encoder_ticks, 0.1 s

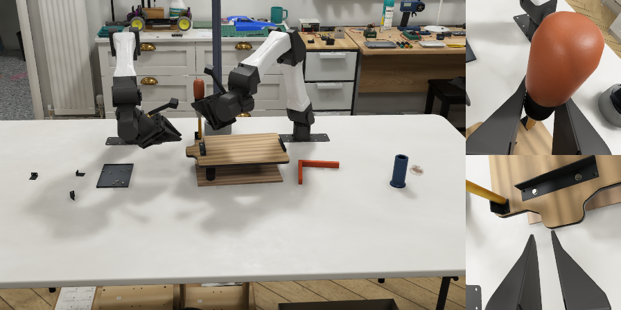R joints 6 11 108 77 49 91, 311 -130 129, -28 63 -73, 95 8 -29, 17. L joints 40 21 90 68 26 93, 237 -70 209, -56 -70 -45, -79 62 3, 29. Camera 1876 -40 835, -90 5 -44, 5 100 0
2112,2177,3276,2925,2607,3084,17,2499,2291,3066,2817,2349,3110,29

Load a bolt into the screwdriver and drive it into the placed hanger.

2112,2177,3276,2925,2607,3084,17,2498,2296,3066,2817,2349,3110,19
